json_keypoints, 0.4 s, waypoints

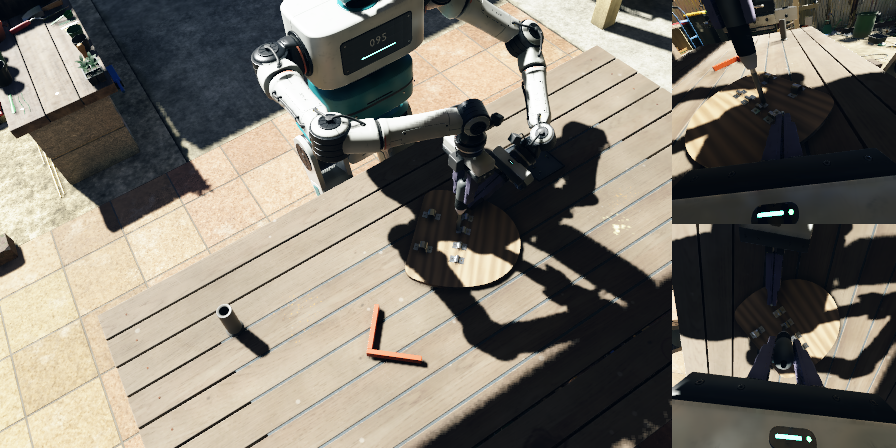R 480 15 175, 0 -1 -100, 100 -1 0, 31. L 437 86 28, -1 -89 -45, -100 1 0, 2. Base. Camera 1113 -584 1287, -54 21 -81, 51 85 -12
{"right": {"points": [480.7, 15.8, 294.9, 454.7, 15.1, 174.9, 506.1, 14.7, 174.8]}, "left": {"points": [438.4, 193.6, 82.4, 426.6, 86.6, 28.4, 448.4, 86.4, 28.4]}, "base": [0.0, 0.0, 0.000]}

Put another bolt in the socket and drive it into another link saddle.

{"right": {"points": [481.7, 16.0, 290.9, 460.2, 16.2, 171.0, 502.0, 15.9, 170.8]}, "left": {"points": [438.5, 193.4, 80.1, 427.4, 86.7, 25.5, 447.4, 86.5, 25.5]}, "base": [-0.1, 0.0, 0.000]}
